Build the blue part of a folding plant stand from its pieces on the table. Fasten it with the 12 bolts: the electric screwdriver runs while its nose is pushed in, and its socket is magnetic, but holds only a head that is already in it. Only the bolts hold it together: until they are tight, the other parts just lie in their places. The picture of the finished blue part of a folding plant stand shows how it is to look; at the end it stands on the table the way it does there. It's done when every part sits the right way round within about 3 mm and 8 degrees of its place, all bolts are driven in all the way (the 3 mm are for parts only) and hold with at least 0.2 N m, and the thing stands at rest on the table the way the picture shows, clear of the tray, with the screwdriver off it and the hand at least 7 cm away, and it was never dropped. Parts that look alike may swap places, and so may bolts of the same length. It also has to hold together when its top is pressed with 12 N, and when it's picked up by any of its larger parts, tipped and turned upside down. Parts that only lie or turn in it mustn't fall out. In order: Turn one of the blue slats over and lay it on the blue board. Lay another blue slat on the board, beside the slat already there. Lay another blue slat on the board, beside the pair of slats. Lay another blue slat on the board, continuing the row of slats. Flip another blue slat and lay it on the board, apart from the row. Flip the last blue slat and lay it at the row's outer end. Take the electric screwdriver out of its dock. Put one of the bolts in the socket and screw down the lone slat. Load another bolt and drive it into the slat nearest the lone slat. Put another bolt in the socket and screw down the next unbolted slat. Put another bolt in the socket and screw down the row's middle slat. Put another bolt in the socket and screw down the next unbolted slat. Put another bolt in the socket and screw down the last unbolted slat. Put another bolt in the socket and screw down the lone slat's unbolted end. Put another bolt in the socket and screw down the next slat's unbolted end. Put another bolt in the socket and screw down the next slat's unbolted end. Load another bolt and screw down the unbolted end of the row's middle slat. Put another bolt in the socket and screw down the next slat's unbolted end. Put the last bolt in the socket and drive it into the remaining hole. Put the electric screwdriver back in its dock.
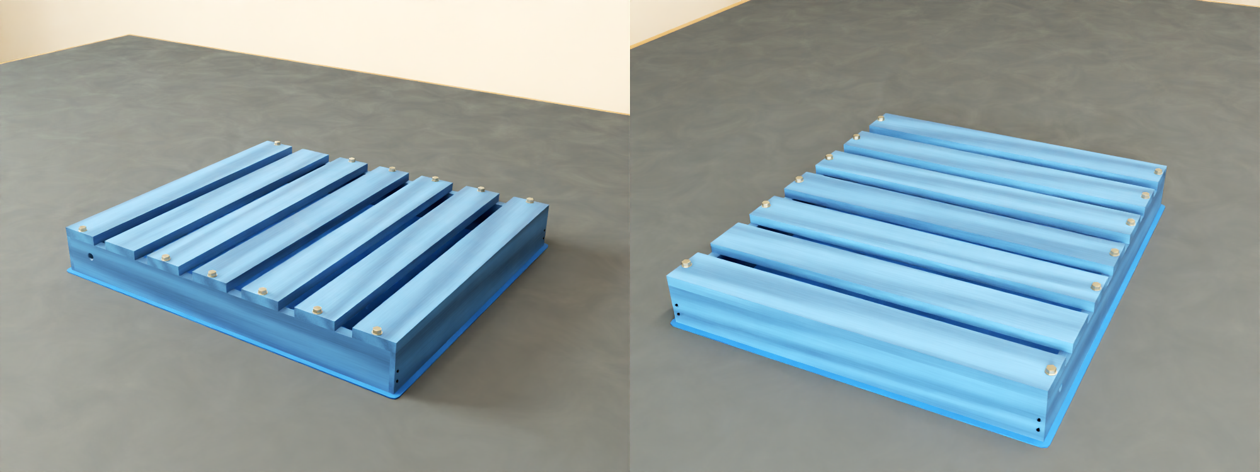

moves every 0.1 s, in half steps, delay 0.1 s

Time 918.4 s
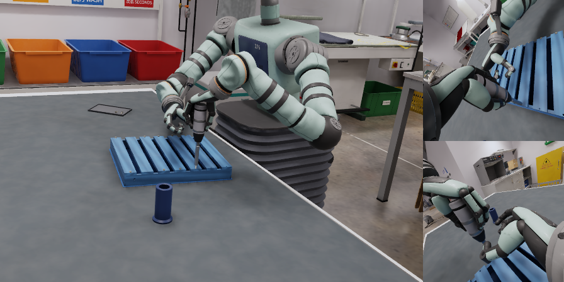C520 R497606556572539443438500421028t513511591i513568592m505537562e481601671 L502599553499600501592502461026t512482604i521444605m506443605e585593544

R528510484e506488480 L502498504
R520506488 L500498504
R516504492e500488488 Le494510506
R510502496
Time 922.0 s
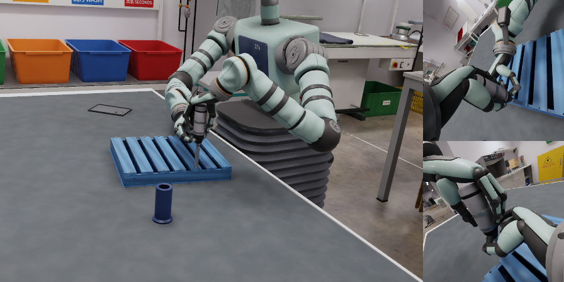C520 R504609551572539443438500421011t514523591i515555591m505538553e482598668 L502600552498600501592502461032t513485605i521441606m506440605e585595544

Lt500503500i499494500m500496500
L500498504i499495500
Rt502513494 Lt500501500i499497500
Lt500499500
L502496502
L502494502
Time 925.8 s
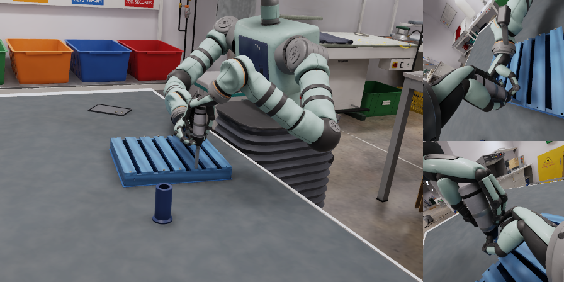C520 R504611552572539443438500421011t515523590i515555591m505538553e480597668 L502602553500600500592500461026t513482604i520444605m505443605e585595544

hold
R502498502
hold
L502506502
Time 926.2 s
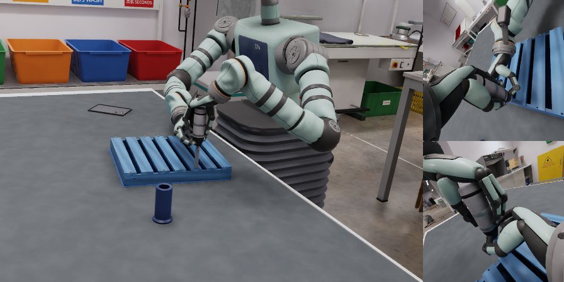C520 R504612552572539443438500421011t515523590i515555591m505538553e480597668 L502602553500600500592500461026t513482604i520444605m505443605e585595544

R502498502
L502504500
hold
R502498500
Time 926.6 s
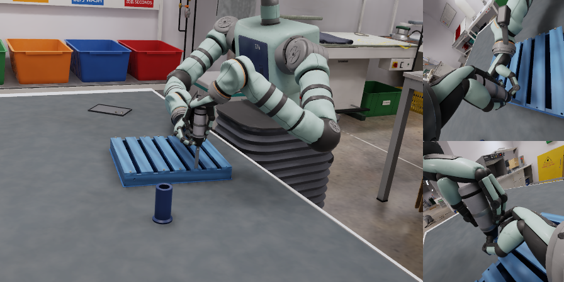C520 R504612552572540443438500421011t515523590i515555591m505538553e480597668 L502602553500600500592500461026t513482604i520444605m505443605e585595545

L502506502
R502498502
R502498502
hold
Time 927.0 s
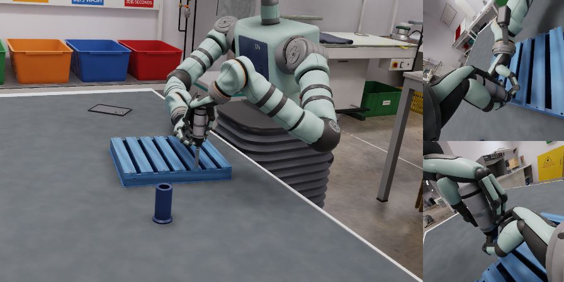C520 R504612552572540443438499421011t515523590i515555591m505538553e481597668 L502602553500600500592500461026t512482604i520444605m505443605e585595545

R502498502
hold
L502506502t500476492i498515495
R502498502
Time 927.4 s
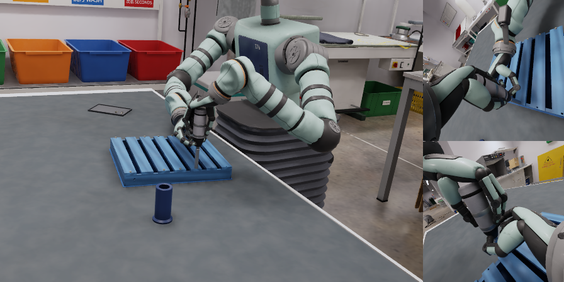C520 R504612552572540443438499421011t514523590i515555591m505538553e480597668 L502602553500600500592500461026t514482604i520444606m505443605e585595545

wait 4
Lt500476492
hold
hold
hold
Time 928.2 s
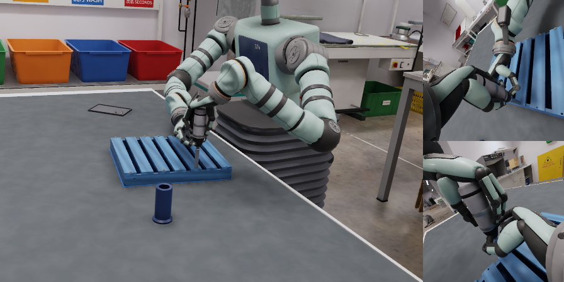C520 R504612552572540443438500421011t515523590i515555591m505538553e481597668 L502602553500600500592500461026t513482604i520444605m505443605e585595545

hold
hold
hold
hold
hold
hold
hold
hold
hold
hold
hold
hold
Lt500476493
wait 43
Lm500512496
hold
hold
hold
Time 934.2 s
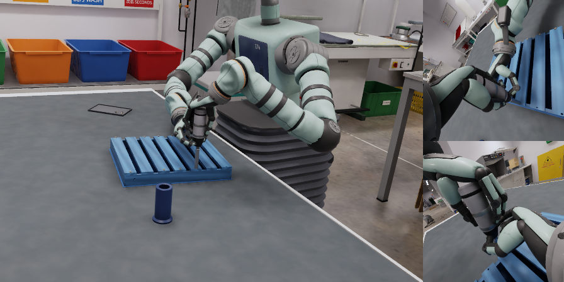C520 R504612552572540443438500421011t515523590i515555591m505538553e481597668 L502602553500600500592500461026t512482604i520444605m506443605e585595545

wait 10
L502504500
R502496502t501509497i502490496 L500502500
R502494502t500503499i500497499 L500500500
R502492502t500499500i500501500 L502496500
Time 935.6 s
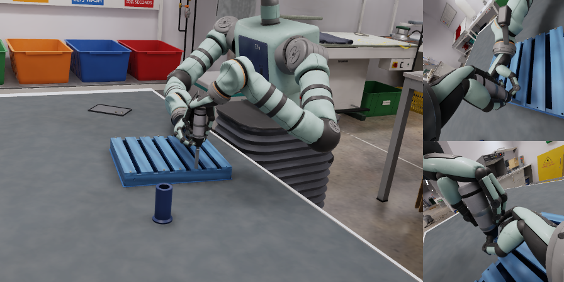C520 R503612552572540443438500421011t515523590i515555591m505538553e480597668 L502602553500600500592500461026t512482604i520444605m506443605e585595545

R498492506t500498500 L502496500
R492490510t500497500i500501500 L502498500
R480486520500502500500i500501500 L504498500500500500500
R470482532502502500500t499494500i499506500m500500502 L506500498502500504500
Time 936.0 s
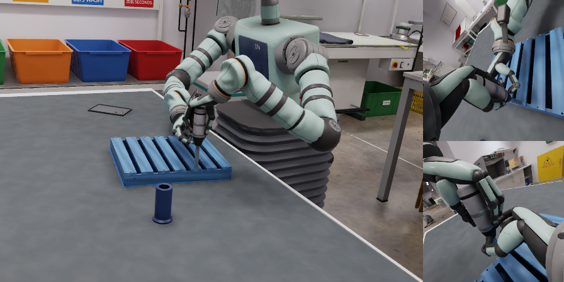C520 R501610553572540443438500422015t515520590i514557592m505538553e479597670 L502601553500600500592500461026t512482604i520444605m506443606e585594544

R462484548506504500500t499491501i499510500m500499505 L512502494504500508500
R458488562510508502500t499492500m500499506 L516502488508500512500
R455494572514514502500m500499506 L520504486514502518500t501476493e520540530
R457502580518518502500m500500504 L524506484516502520500
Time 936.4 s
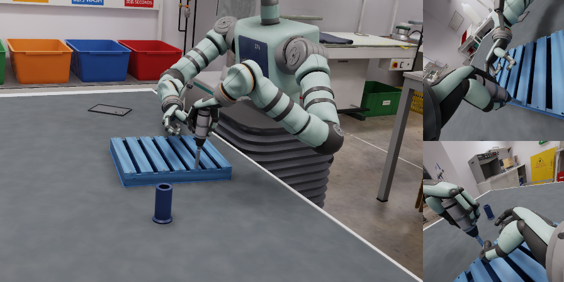C520 R491608566567545441432505427028t513511591i513567592m505536559e472600681 L505602551489599508591513461026t512482604i520444605m506443606e589600548

R457508586520518502500m500500503e471510570 L526508482516500520500
R455510590522518502500t500503500i500496500 L526508482514498520500
R455510590524520504500t501509500i501491500 L522506484512498518500m499513495
R457510590522520504500t501512500i501488500 L518504488510500514500t502476493
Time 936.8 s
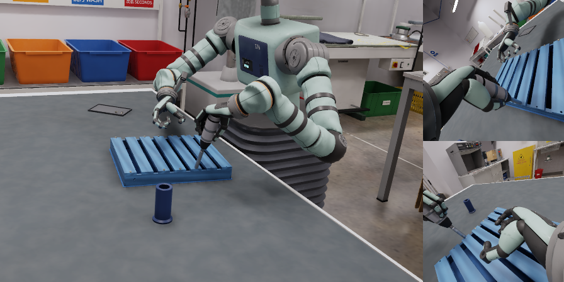C520 R481611585556556439422514439023t514514591i514563592m505536562e467602697 L509602547474595519588532465026t512482604i520444605m506443606e595608555

R457512590522520502500i501488500 L512498492506500508500
R455512590524520502500t500506500i501489500 L508492496504500504500
R455510590524520502500i501495500 L508480496
R457508588522520502500t501505500i501496500 L508470494t503475492
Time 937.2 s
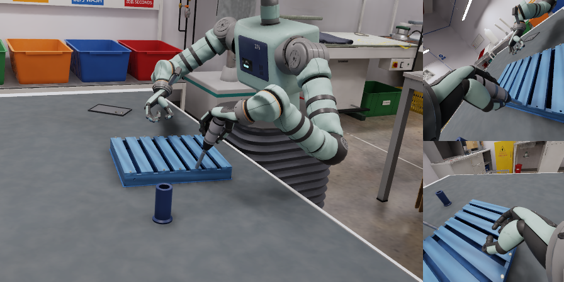C520 R471614605546567441413521456007t514524591i515550592m505536562e463600712 L511601545470592524586537466026t511482604i520444605m505443606e596608556

R457510588522520504500t500505500i500499500 L510464494
R457512590524520504500t500500499i501494498m500500499 L510466494e498486486
R457510590524520502500t501504496i502490495m500500498e484464558 L508472496
R455510590524520502500t501510494i502487492m500500497 L504482498
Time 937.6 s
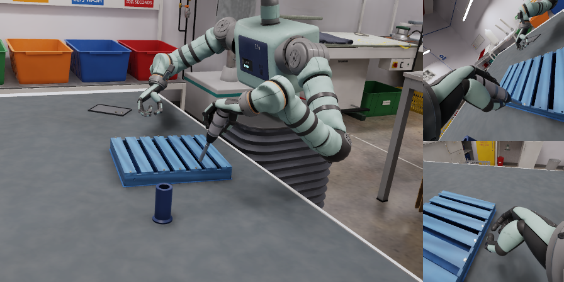C520 R461617624535577447407524474000t515528590i516545590m505536561e460595726 L513595544470593523586537466026t511482604i520444605m505443606e597604553

R455510590524520502500t502511494m500500497
R455510588524520502500t500500503i499508504m500500502 L502494502
R457510586524520502500
R457510586524520502500
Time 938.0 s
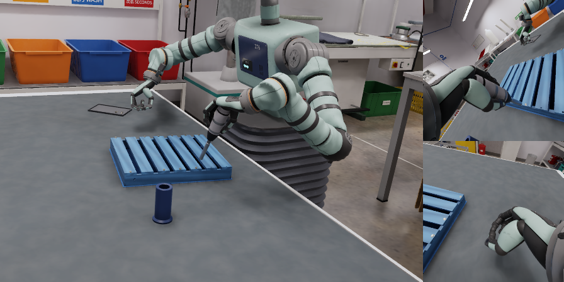C520 R451620643526586456404525493000t515531589i517546590m505536561e459587738 L513594543470592523586537466026t511482604i520444605m505443606e597604553

R455512588524520504500i498503501
R453512590522522504500 Lt504475492
R455512590522522502500
R455512590524520502500
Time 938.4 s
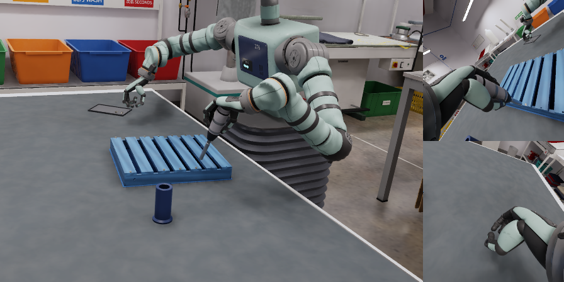C520 R441623663518593468403523513000t515531591i515549591m505536562e461579749 L513594543470592523586537466026t512482604i520444605m505443606e597604553

R455510586524520504500
R455510586524522504500
R455510586522522504500
R457512586522520502500
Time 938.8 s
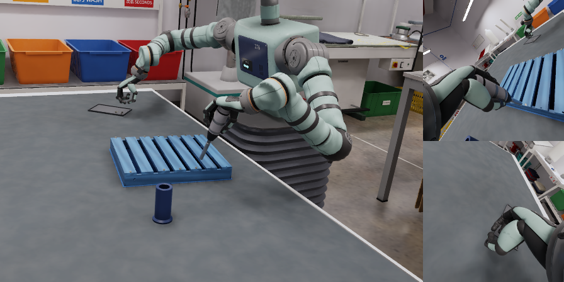C520 R430626682511598482406516531000t515531591i515549591m505536562e463573756 L513594543470593523586537466026t512482604i520444605m505443606e597604553

R463510578520518502500
R470508564518516504500
R480504544512510502500
R488500528508506502500
